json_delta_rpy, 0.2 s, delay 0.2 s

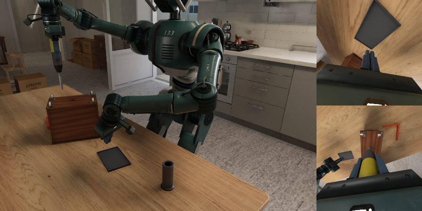R 525 -204 398, 0 -1 -100, -17 -98 1, 37. L 478 83 94, -8 -46 -89, 97 15 -17, 2. Base. Camera 881 823 577, -62 -68 -38, -74 67 1

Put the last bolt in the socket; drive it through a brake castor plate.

{"right": {"position": {"x": -11.0, "y": 43.0, "z": -1.0}, "grip": 0.01}, "left": {"position": {"x": 8.9, "y": -33.5, "z": 28.7}, "rotation": {"roll": -14.6, "pitch": -2.2, "yaw": -3.2}, "grip": 0.00}}
